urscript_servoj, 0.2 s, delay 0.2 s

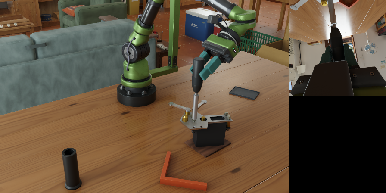R joints -19 21 0 92 -84 110 -97, 408 -31 271, 0 -79 -61, 100 0 0, 33. Camera 1062 -653 647, -74 49 -46, 55 84 0
servoj([-0.3327, 0.3606, 0.0006, 1.5982, -1.4661, 1.9272, -1.6858])
rq_move(165)

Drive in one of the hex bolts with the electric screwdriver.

servoj([-0.3286, 0.3706, 0.0049, 1.6108, -1.4556, 1.9072, -1.6599])
rq_move(192)
